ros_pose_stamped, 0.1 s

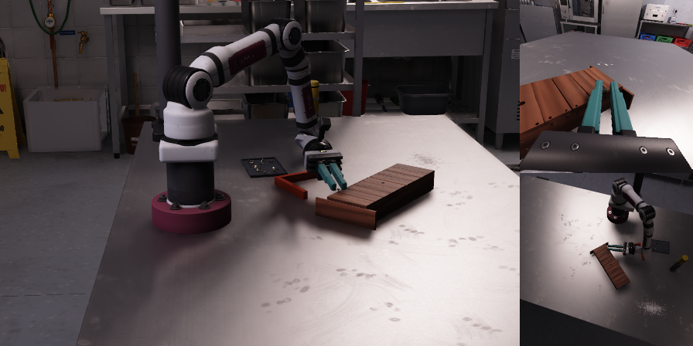R 319 27 62, 14 -98 -17, -99 -14 0, 12. Camera 49 -1636 621, 6 95 -30, 100 -6 -1
pose: {position: {x: 0.3193, y: 0.0275, z: 0.0617}, orientation: {x: 0.576, y: -0.501, z: 0.489, w: 0.422}}
gripper: {position: 0.0119}

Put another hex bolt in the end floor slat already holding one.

pose: {position: {x: 0.3161, y: 0.0346, z: 0.0777}, orientation: {x: 0.572, y: -0.508, z: 0.488, w: 0.420}}
